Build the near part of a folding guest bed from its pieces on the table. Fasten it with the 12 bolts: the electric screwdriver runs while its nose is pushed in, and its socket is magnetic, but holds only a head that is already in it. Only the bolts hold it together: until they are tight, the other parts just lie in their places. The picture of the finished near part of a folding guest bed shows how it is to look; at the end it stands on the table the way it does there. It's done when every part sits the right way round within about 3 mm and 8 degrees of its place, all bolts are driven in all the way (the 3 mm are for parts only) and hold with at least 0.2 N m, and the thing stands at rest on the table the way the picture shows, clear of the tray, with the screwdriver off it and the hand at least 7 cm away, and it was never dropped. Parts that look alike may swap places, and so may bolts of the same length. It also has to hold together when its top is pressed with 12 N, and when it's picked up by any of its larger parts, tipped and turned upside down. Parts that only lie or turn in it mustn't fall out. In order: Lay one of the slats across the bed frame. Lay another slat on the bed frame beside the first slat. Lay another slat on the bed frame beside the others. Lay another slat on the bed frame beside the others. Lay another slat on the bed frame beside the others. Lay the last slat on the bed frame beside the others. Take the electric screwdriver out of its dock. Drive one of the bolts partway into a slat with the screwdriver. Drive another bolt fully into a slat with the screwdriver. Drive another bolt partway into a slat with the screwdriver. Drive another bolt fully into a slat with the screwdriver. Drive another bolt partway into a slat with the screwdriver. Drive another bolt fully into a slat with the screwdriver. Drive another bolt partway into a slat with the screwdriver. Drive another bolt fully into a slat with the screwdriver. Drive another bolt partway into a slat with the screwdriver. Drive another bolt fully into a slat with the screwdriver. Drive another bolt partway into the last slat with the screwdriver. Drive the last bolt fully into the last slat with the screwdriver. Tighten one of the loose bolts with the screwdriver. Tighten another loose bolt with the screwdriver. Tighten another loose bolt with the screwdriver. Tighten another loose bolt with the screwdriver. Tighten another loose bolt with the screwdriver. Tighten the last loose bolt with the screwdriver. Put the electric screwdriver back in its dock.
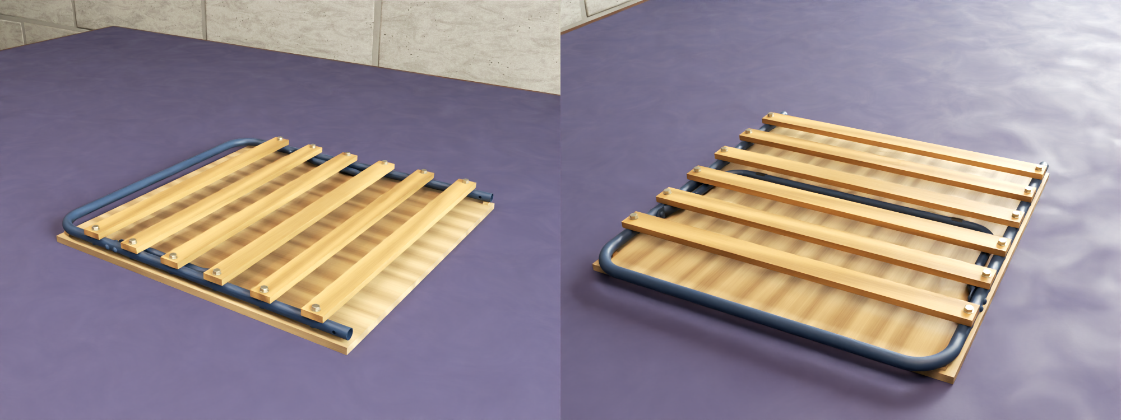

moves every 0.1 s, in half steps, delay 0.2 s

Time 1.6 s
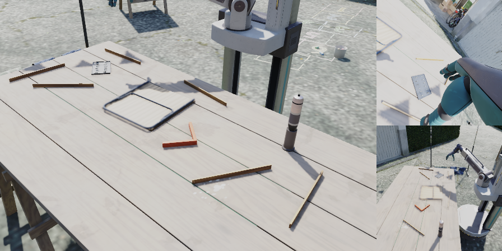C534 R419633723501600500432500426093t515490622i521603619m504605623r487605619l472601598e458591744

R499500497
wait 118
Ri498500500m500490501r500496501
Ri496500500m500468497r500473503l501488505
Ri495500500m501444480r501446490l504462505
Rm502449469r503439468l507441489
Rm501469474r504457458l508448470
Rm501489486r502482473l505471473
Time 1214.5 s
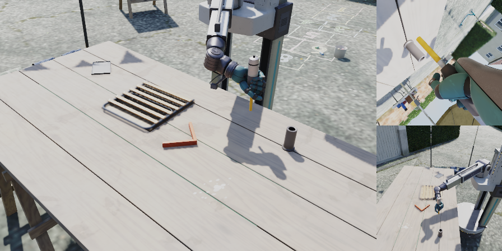C534 R569661539536512407587531538000t537565602i519531573m506529574r492526569l479527569e531637599

R579496479502490501500m500501496
R586498479500488500500
R590498478500486500500
R590498478502486501500
R581498481502488501500
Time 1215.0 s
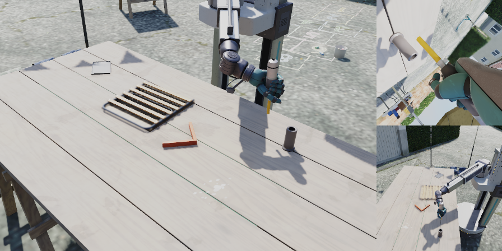C534 R587661533544511411584531545000t537565602i519531573m506529574r492526569l479527569e543637591

R564498486502492501500
R544498490502494501500i500499493
R530496493
R518496496500496500500
R511496498m500500496
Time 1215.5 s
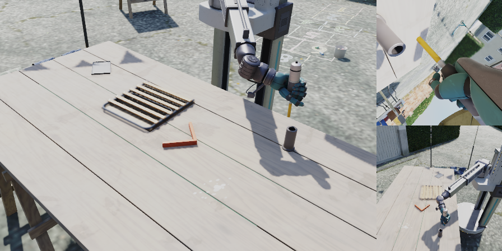C534 R605661529551512415580531552000t537565602i519531573m506529574r492526569l479527569e557637583

R505498498
hold
Rl502502481
hold
hold
Ri501499493m500499497
hold
Rl503502481
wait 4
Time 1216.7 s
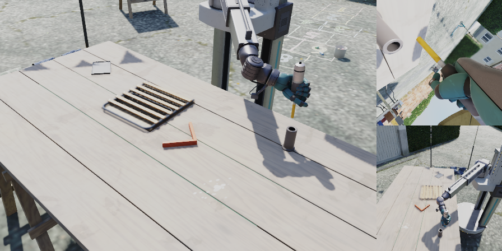C534 R608661528552511415579531553000t537565602i519531573m506529574r492526569l479527569e559637581

hold
Rr499503485
hold
hold
Rt497503499m500500496
hold
Ri501499494
hold
hold
Rt498504498
hold
hold
hold
Ri500499494r500503485
Rm501501497
Rt498504497
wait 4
Ri501499494
Rm500500497
hold
hold
Rt498503499
Rl503501480
Rm500499496
hold
R496498492
R495500477501500503500
R492502463501498504500t497504498
R490502454500498506500
R491514459
R492530474499500504500
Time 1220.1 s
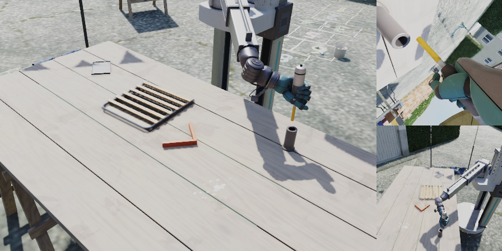C534 R607661523552512416578533553000t536565602i519531573m506529574r492526569l479527569e559638577

R494542487m500500497
R497548497
R497550501
R497548501
R497544501
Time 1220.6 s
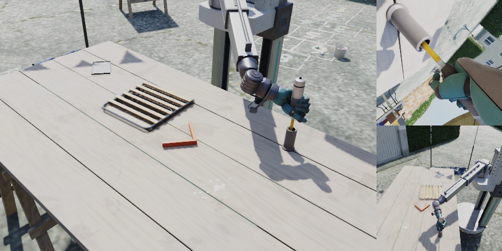C534 R606671517553512416577535553000t536565602i519531573m505529574r492526569l479527569e558645570

R497536501
R497528501
R497518501
R497508501
Ri500499494
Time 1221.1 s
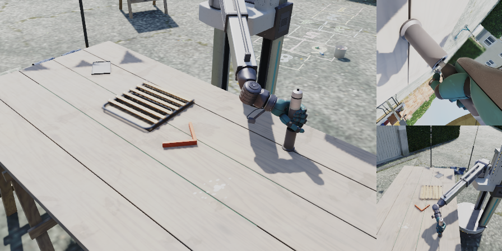C534 R606682518552512416577535553000t536565602i519531573m505529574r492526569l479527569e558655570

hold
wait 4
R498500499
R498502499t498504498
R497504501
R497504501
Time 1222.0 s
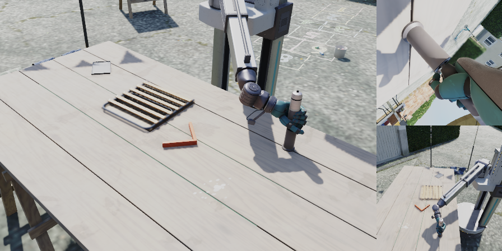C534 R606683517552512416577535553000t536565602i519531573m505529574r492526569l479527569e558656570

R497504501
R497504501i501499495
R497506501
R497496501l503501481
R497496501l504501481
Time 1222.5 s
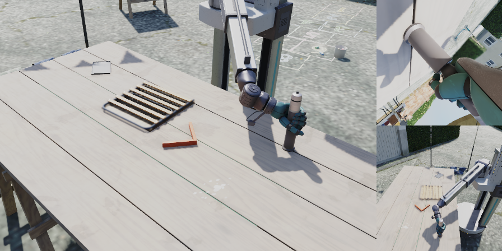C534 R606684518552512416577535553000t536565602i519531573m505529574r492526569l479527569e558657569

Rm500501497
Rl503501481
hold
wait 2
Rm500500497
R496498499
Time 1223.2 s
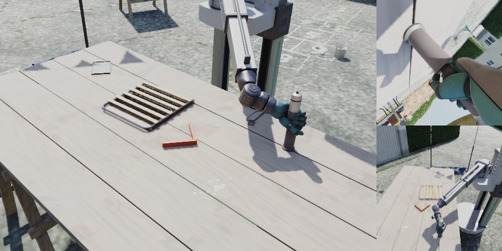C534 R606684518552512416577535553000t536565602i519532574m505529574r492526569l479527569e558657570

R497498497
R499500496
R502500494502500501500
R504498499
R507498505
R505498510m501499496
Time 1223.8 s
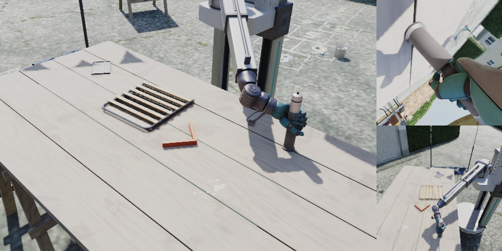C534 R606684517552513416577535553000t536565602i519532574m505529574r492526569l479527569e559657569

R498498512
R490498509i501498494
R485498506
R484498503
R484500499
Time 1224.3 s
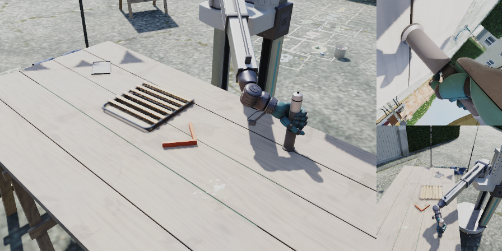C534 R607684518552512416577535553000t536565602i519531574m506529574r492526569l479527569e559657570

R487500494
R490498492
R495498496t498503498
R497498501m500500497
R497500503
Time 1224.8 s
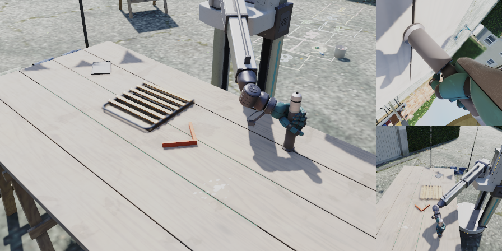C534 R606684517551512415578534552000t536566602i519531574m506529574r492526569l479527569e558657570

hold
Ri500499494
R496498501
hold
Rm499500496r499503485l504501481
Rl503502481
Rl503501481
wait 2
Rm501500497
